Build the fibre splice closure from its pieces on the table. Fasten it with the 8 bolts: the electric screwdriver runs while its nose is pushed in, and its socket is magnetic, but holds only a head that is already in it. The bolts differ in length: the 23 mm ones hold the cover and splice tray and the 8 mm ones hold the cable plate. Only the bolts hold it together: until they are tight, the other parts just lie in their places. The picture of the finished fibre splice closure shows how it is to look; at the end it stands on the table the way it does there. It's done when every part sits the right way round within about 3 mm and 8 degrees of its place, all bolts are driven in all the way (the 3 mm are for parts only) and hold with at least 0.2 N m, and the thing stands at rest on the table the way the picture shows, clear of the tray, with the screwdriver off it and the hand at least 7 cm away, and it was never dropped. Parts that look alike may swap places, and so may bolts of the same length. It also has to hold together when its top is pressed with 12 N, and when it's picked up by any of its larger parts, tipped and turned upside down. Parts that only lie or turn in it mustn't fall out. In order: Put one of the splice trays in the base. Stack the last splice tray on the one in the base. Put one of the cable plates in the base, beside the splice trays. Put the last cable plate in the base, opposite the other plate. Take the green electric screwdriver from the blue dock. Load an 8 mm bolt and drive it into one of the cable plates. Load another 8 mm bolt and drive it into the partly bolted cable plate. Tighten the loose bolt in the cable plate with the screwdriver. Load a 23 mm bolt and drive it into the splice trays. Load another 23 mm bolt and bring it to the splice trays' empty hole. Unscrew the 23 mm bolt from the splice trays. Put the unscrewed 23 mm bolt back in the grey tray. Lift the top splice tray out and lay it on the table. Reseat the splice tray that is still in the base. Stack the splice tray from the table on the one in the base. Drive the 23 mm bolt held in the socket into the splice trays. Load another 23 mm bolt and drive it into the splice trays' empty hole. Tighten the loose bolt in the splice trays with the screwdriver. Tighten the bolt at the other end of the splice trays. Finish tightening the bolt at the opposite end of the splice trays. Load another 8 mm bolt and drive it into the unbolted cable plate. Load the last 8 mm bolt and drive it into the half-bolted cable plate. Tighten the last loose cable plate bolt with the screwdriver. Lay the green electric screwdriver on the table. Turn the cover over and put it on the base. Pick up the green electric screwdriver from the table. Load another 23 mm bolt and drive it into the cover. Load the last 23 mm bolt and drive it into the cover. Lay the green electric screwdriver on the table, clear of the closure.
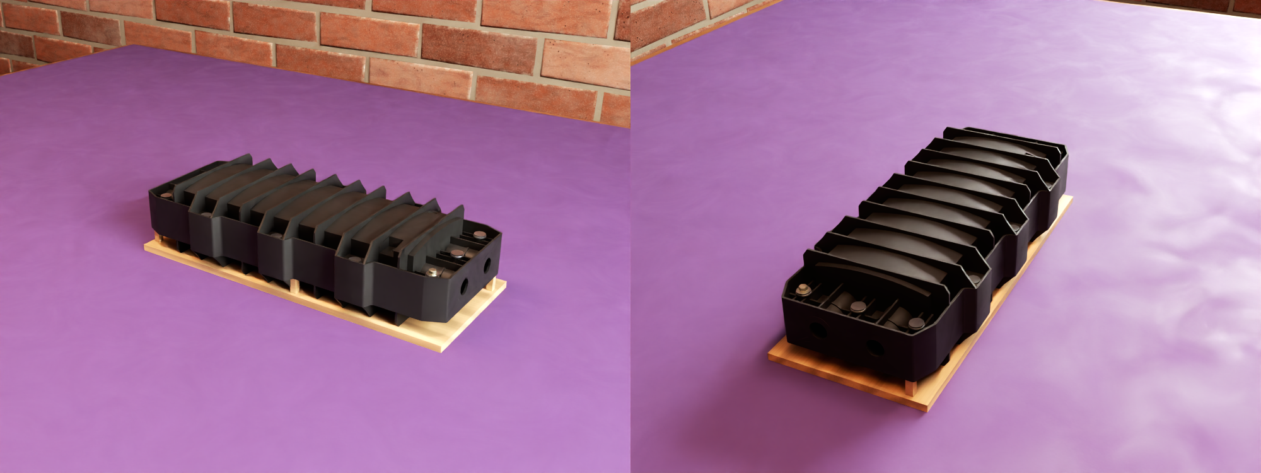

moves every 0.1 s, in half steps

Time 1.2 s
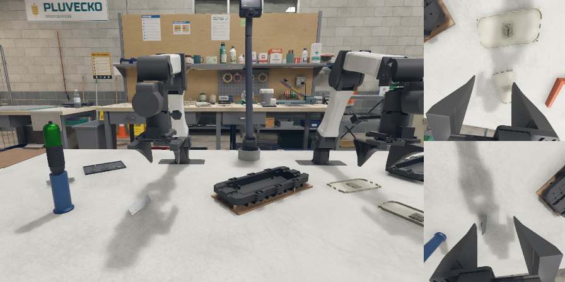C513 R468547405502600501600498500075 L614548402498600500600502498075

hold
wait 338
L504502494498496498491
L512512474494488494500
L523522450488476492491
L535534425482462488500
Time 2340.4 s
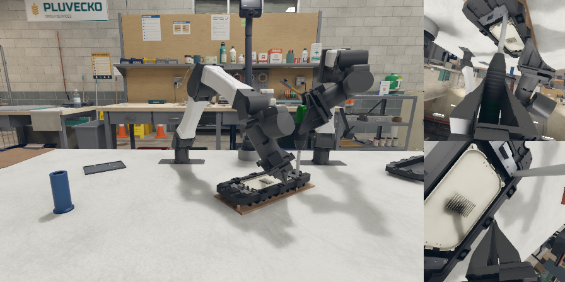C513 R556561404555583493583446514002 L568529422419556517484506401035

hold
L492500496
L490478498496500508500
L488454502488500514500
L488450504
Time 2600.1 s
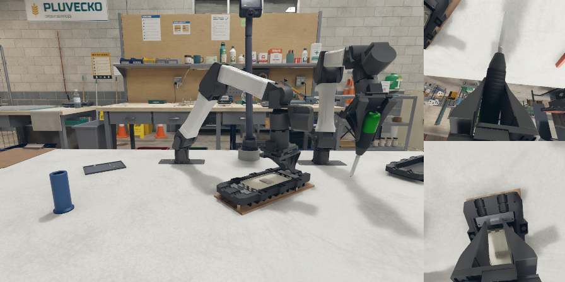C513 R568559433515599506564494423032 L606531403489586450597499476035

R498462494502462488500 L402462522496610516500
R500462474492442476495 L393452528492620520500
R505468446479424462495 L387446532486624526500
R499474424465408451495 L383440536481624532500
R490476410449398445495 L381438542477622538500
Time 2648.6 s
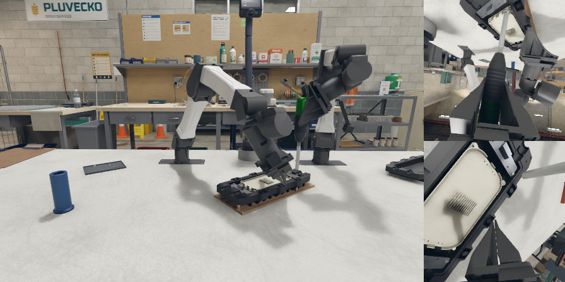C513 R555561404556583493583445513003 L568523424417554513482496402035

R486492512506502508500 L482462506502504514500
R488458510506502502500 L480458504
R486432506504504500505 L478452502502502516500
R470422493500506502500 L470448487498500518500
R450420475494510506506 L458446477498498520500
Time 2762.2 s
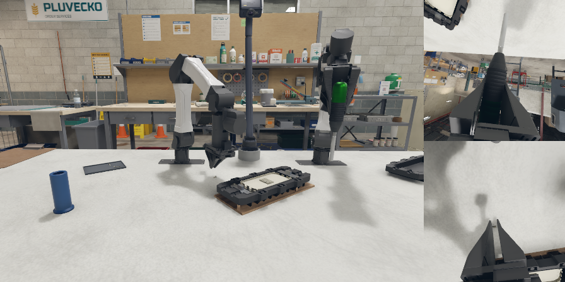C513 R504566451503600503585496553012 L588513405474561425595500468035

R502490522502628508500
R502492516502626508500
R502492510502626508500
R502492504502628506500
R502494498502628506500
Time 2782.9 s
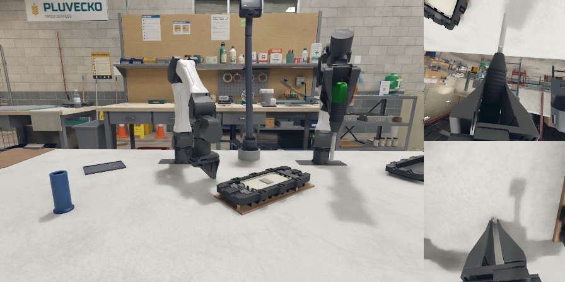C513 R504572443504600497562495422012 L588513405474561425595500468035

R496518502502502504497
R496518502502502504505
R498518502500502504505
R498518502500502504505
R498518502500502504505
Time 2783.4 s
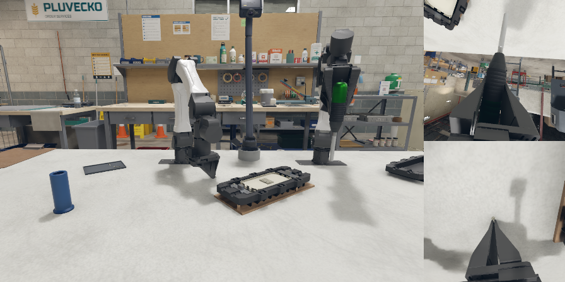C513 R504572443504600498562496422003 L588513405474561425595500468035

hold
R498518502500502504505
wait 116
L494438476
R498502502502502500500 L472436473474510512500
R502480504504502496500 L441430471474528516500
R506462510508504492500 L404428472474548520500
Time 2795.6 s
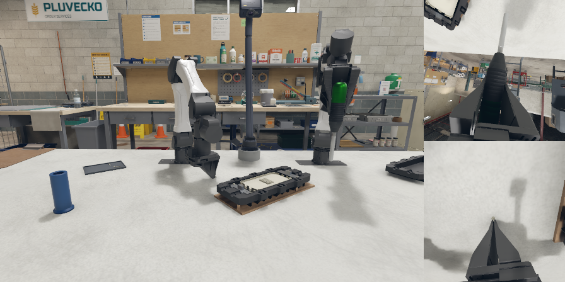C513 R504572443504600498562496422002 L588513405473561425594501466035

R512446516512506488500 L368424476474568524500
R526428518516512474500 L338420483471586529500
R540416521523520458500 L318412497471596533500
R547424529537534441500 L312406511469602537500
R551438539553546427500 L310402525469606541500
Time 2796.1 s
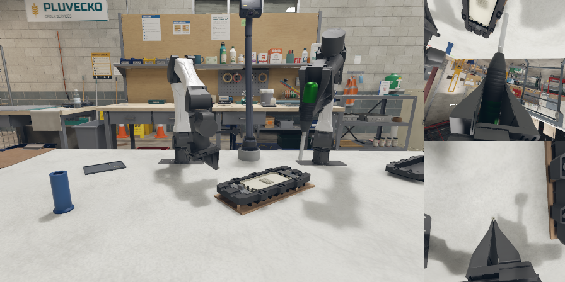C513 R508564446520598507555495416002 L564512407438558447570511429035

R551438529560554415500 L315402539469608545500
R550434513556558407500 L323404551469608547500
R540428503554560403500 L333406565469610551500
R528420489550562403500 L339408577471610553500
R516412482544562411500 L350408585473610558500
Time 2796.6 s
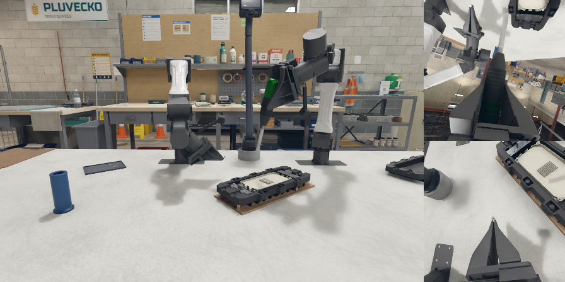C513 R512554446567572516521502402002 L537509418410543491519519404035

R504410478539558423500 L364410590475606558500
R500414476527546440500 L386416582477594556500
R497422470515534458500 L411422570481578550500
R500438478506520476500 L435432549
R504454490502508488500 L456440527483536532500
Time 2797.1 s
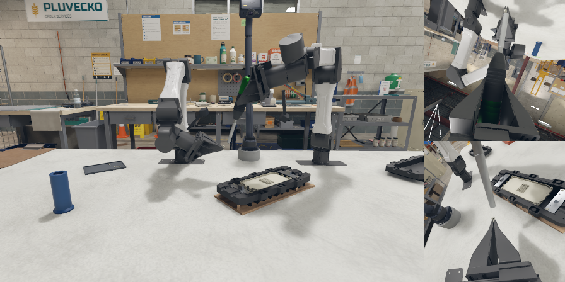C513 R511543442587549505500510400002 L521506430408527530475518405035

L470444513
hold
hold
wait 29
R504480496
R508482496502502492500
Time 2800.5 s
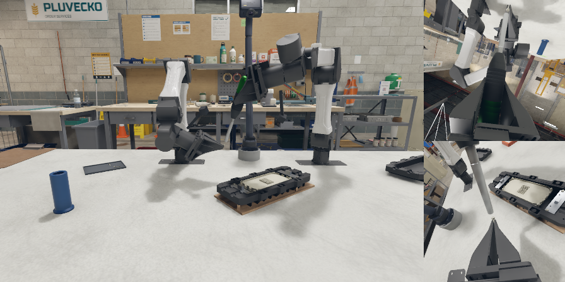C513 R512542442587549505500511401002 L520505431409525532472517406035

R510482498504500490500
R510484498
hold
hold
hold
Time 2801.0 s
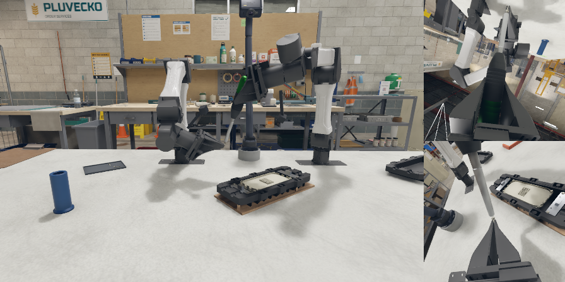C513 R512541442588547506500511401002 L520505431409525532472517406035

hold
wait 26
R506488498500500492500
R508484500498498492500
R506490500498498494500
R504498500498498500500
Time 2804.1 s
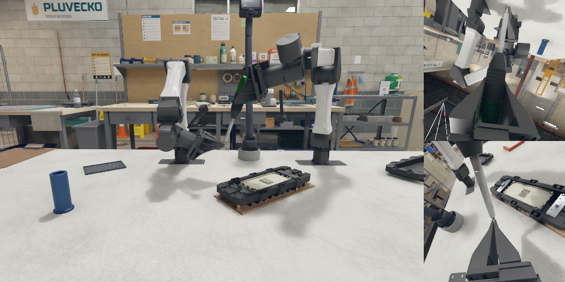C513 R513541442589545506501511401002 L520505431409525532471517406035

R502500500
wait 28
R502496498498500498500 L490452504486510518500
R500490496498500494500 L496452506488508516500
R502486494498502492500 L498452506
R502484494498502490500 L498452508490506516500
R504478494498502488500 L498458508490506514500
R504474492496502486500 L498466508492506512500
R504466492496502484500 L498476510496506508500
R506458490494504478500 L498484510498504506500
R506442486495504472500 L498496510500504502500
R508428482493506464500 L498510510504504496500
R508414480491506456500 L498520512508502494500
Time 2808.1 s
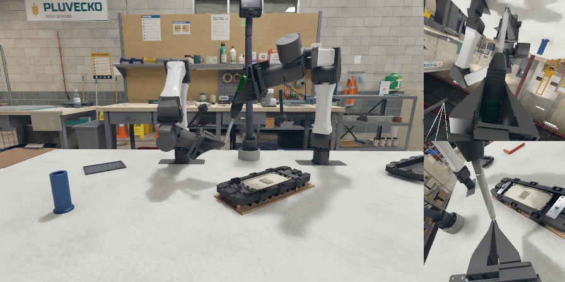C513 R513539442590543505500511401002 L520505431409526532471517406035

R508402478491508450500 L498530514510502490500
R508400478489508448500 L500532514
hold
R506426484493506464500 L500516512506502494500
R504456490494504478500 L500498510502502500500
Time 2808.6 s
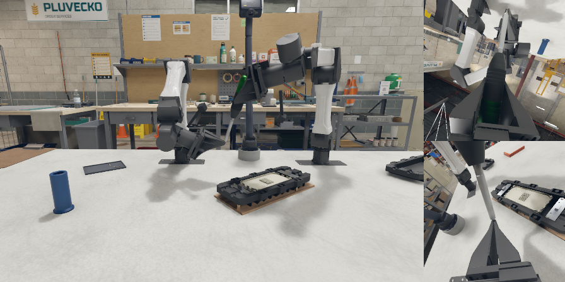C513 R513538442591541504500511401002 L520505431409526533471518406035

R502472494496502488500 L500486508498504504500
R502482496496500492500 L498476508496504508500
R502484496496500494505 L498474508494504508500
hold
hold
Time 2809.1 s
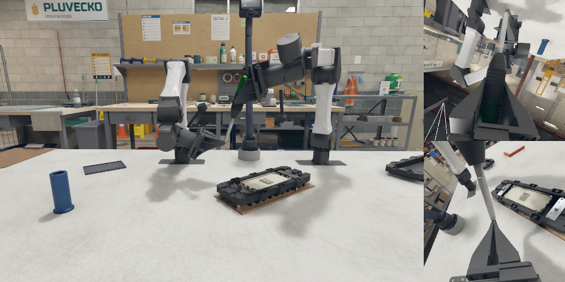C513 R513539442591542505500511401001 L520505431409525532471518406035

hold
hold
hold
hold
hold
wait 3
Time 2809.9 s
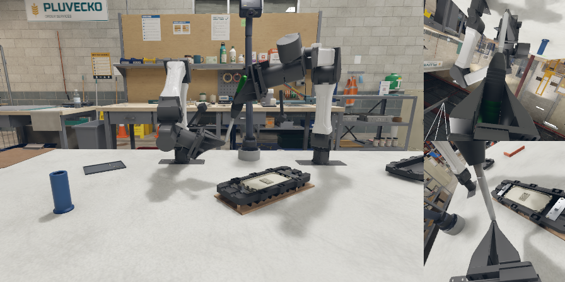C513 R513539442591542505500511401001 L520505431409526532472518406035

hold
hold
hold
hold
hold
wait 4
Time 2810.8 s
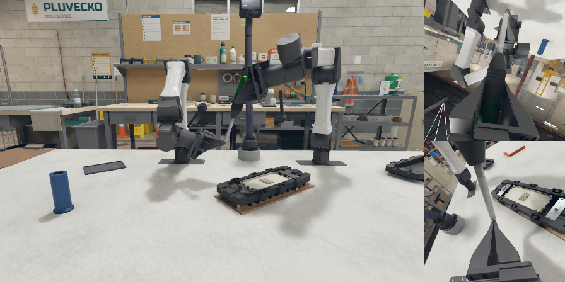C513 R513539442591542505500511401001 L520505431409526532472518406035

hold
hold
hold
hold
hold
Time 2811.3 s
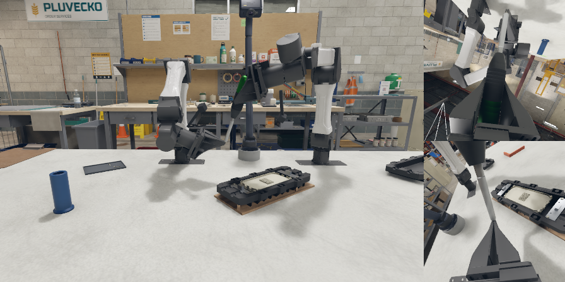C513 R513539442591542505500511401001 L520505431409526532472518406035

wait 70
L498474510
R502486496498500494500 L498464508492506512500
L500456508490506514500
R504462492496504482500 L500478510496506506500
R506434486493506468500 L500504512502504498500
R506416482491508458500 L500520514506502492500
R508408480491508454500 L500526514510502490500
R508430484493506464500 L498512512506502494500
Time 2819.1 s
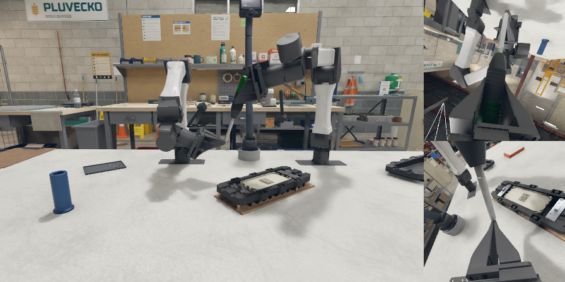C513 R513538442591540504500511401002 L520505431409526532472518406035

R508458490494504480500 L498494508500504500500
R506474494496502488500 L498482508498504506500
R502484496496502492500 L496474508496506508500
R502486498496500492500 L496472508
hold
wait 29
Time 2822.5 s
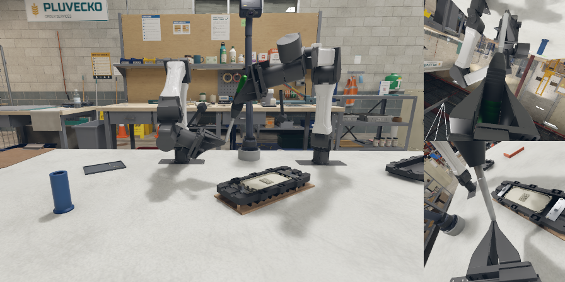C513 R513538442591541504500511401002 L520505431409526532472518406035

hold
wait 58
R502484496496502492514
R502484496496502492508
hold
hold
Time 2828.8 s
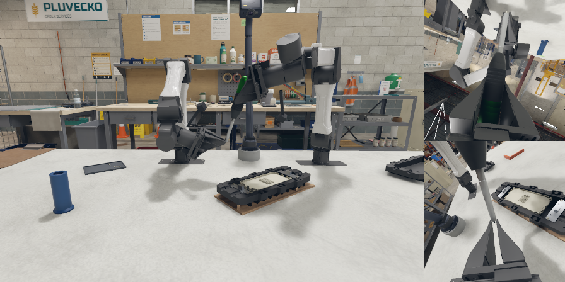C513 R513537442592539504500511401010 L520505431409526532472518406035

L496472508494506510500
hold
R502490498
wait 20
R502490498496500496500
R496498502496498500500 L496464506492506512500
R490506506498494506500 L498454506490506514500
R478512512496492510500 L498452506
R468518515494488514503 L498452506488506516500
R462530513486480522503
R464542507475470528496 L500456506486506514500
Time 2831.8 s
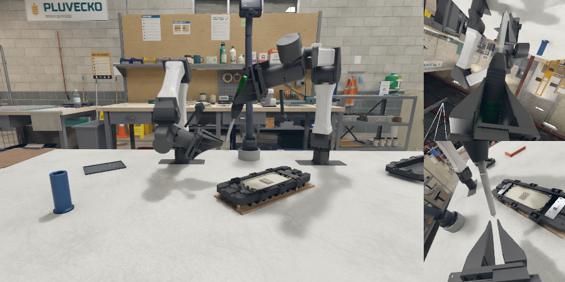C513 R510540442590543505501508400013 L520505431409526532472518406035

R478558494457456537500 L514468506482506510500
R492572478439444547500 L534482509478504504500
R513576466425436553500 L562500511472504495500
R529578455415430552500 L590516514468504489500
R541572441409430550500 L618526520466506483500
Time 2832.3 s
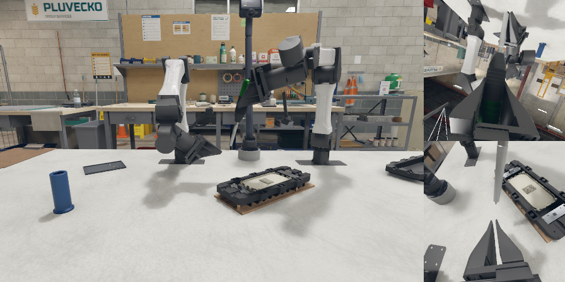C513 R511549441575564514531484406007 L525509431411532532471514405035

R551566427407432546503 L637532530466510479500
R566552413403436542503 L643530541468514479500
R582538405401438538497 L641526553470518481500
R598522404401442530500 L625522554474518486500
R610508406406448522500 L601516552476516492500
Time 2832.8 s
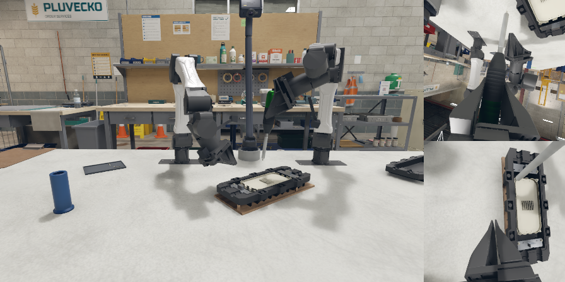C513 R524556432555584504570457443004 L548519433418549528471506405035

R605504422420458513500 L569512535478512500500
R593504442436466507500 L542510517476508508500
R563520469458478505500 L518508506480504512500
R534536493478486506505 L506504504484502512500
R514542500492494506505 L496494502486502512500
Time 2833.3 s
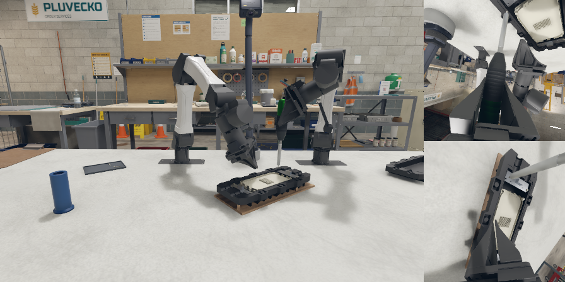C513 R540557427552585487581447476008 L558525438421554529468503405035

R502546502498498506497 L492484498
R496548506502500506500 L492478496
R496546508504500506506
R498536506 L494474498488502512500
R500530504
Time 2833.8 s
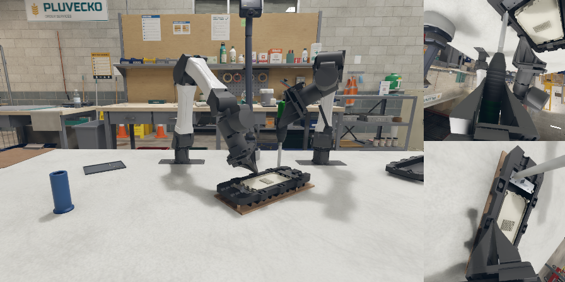C513 R540560428551585488582448476002 L558526438421554528468502405035

hold
R498530504
R494538506502500508500
R486546510504500512500
R478554516506500516500
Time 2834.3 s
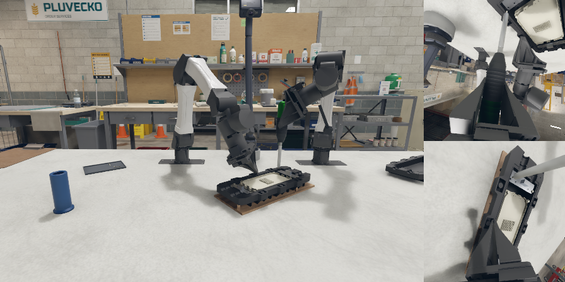C513 R540560428551585488582448476002 L558526438421554528468502405035

R472562519508500520500
R470564519508500522500
R470564519
hold
hold
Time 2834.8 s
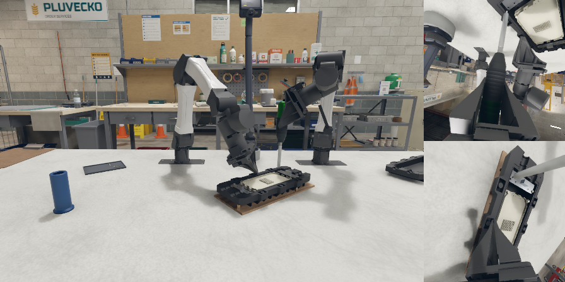C513 R540561428550586488582448476002 L558526438421554528468502405035

hold
hold
hold
hold
hold
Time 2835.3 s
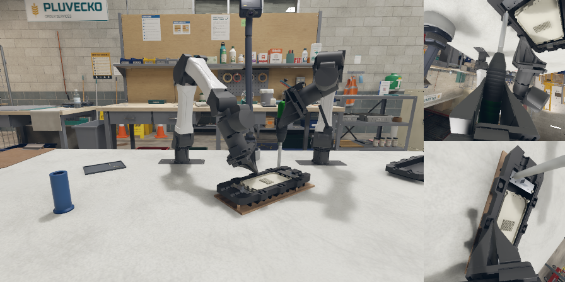C513 R540561428550586488582448476002 L558526438421554528468502405035

hold
hold
hold
hold
hold
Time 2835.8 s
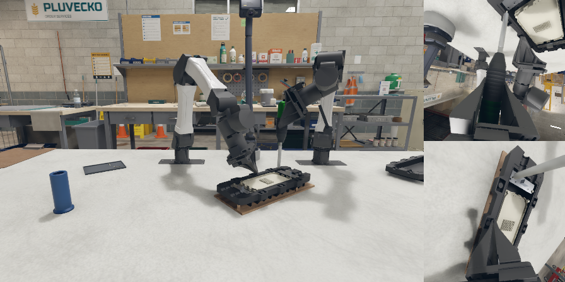C513 R540561428550586488582448476002 L558526438421554528468502405035

hold
hold
hold
hold
hold
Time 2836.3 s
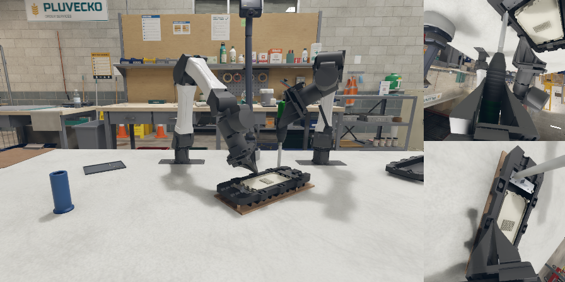C513 R540561428550586488582448476002 L558526438421554528468502405035

hold
hold
hold
hold
hold
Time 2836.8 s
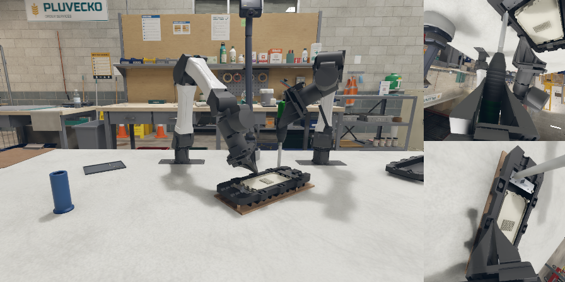C513 R540561428550586488582448476002 L559526438421554528468502405035

hold
hold
hold
hold
hold
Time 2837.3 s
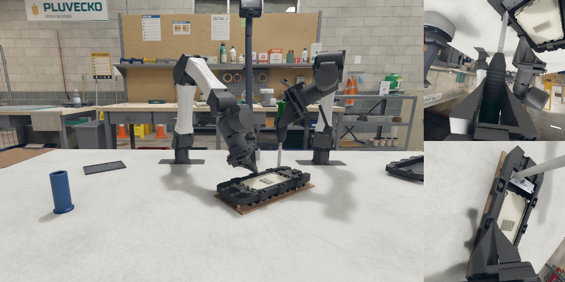C513 R540561428550586488582448476002 L559526438421554528468502405035

hold
hold
hold
hold
hold
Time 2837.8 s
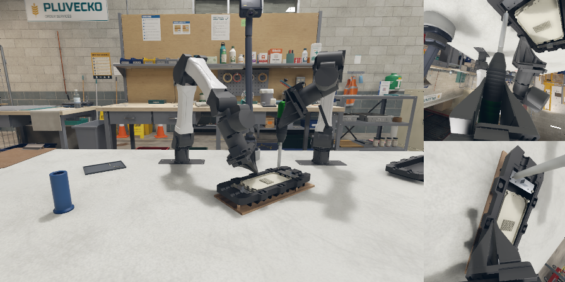C513 R540561428550586488582448476002 L559526438421554528468502405035

hold
hold
hold
hold
hold
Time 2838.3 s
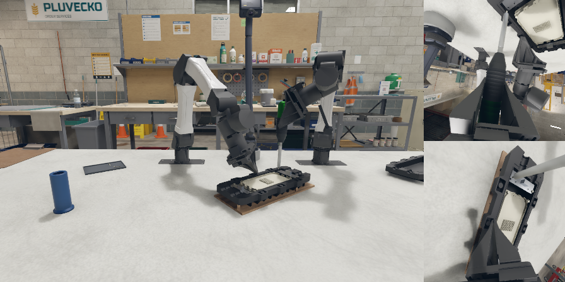C513 R540561428550586488582448476002 L559526438421554528468502405035

hold
hold
hold
hold
hold
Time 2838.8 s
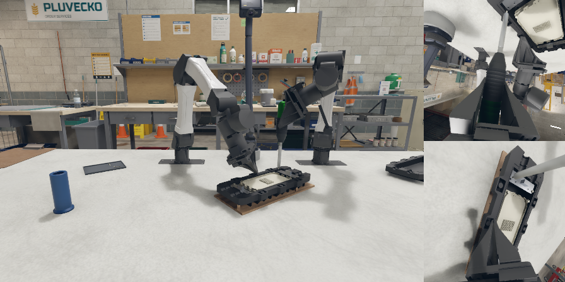C513 R540561428550586488582448476002 L559526438421554528468502405035

hold
hold
hold
hold
hold
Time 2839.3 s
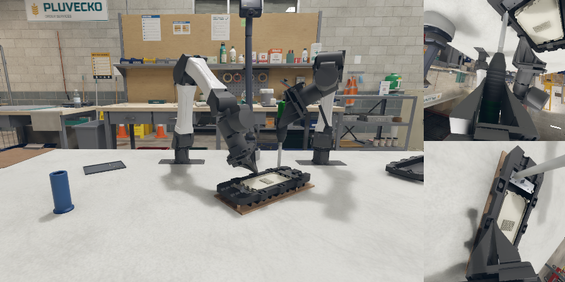C513 R540561428550586488582448476002 L559526438421554528468502405035

hold
hold
hold
hold
hold
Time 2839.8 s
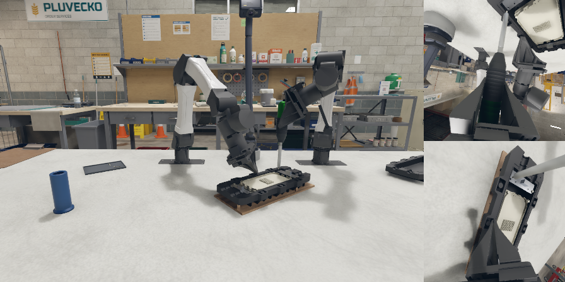C513 R540561428550586488582448476002 L559526438421554528468502405035

hold
hold
hold
hold
hold
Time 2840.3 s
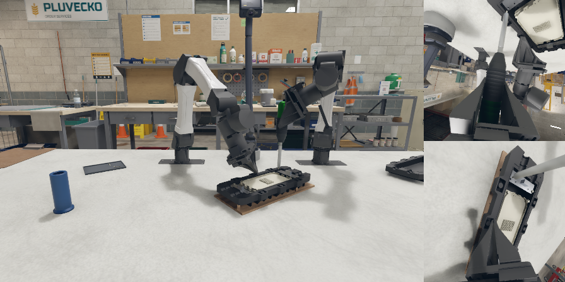C513 R540561428550586488582448476002 L559526438421554528468502405035

hold
hold
hold
hold
hold
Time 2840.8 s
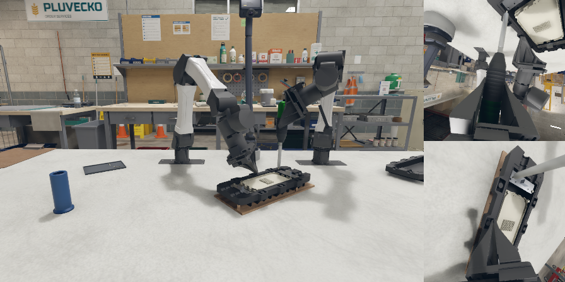C513 R540561428550586488582448476002 L559526438421554528468502405035

hold
hold
hold
hold
hold
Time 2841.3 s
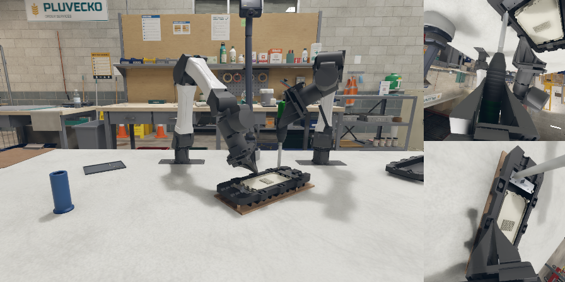C513 R540561428550586488582448476002 L559526438421554528468502405035

hold
hold
L494478496488504510500
L494478494488506508500
L492476496488506510500
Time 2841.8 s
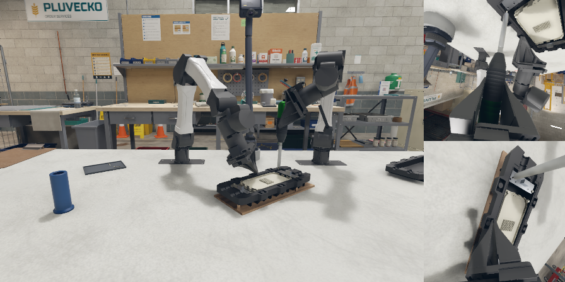C513 R540561428550586488582448476002 L559527438421555528467502406035

L488472498490506514500
L486470498
L488470498494504514500
hold
hold
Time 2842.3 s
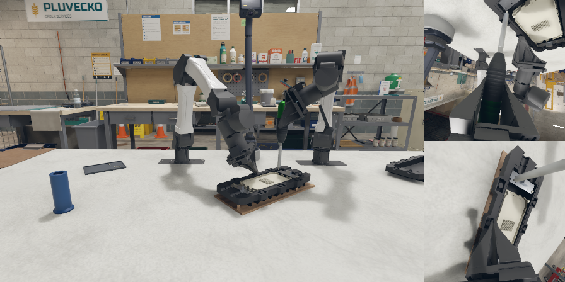C513 R540561428550586488582448476002 L559527438421555528466500406035

hold
hold
hold
hold
hold
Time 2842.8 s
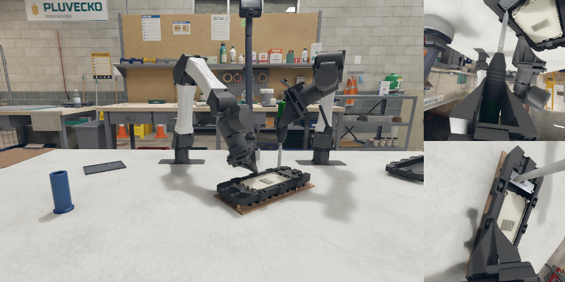C513 R540561428550586488582448476002 L559527438421555528466500406035

hold
hold
hold
hold
hold
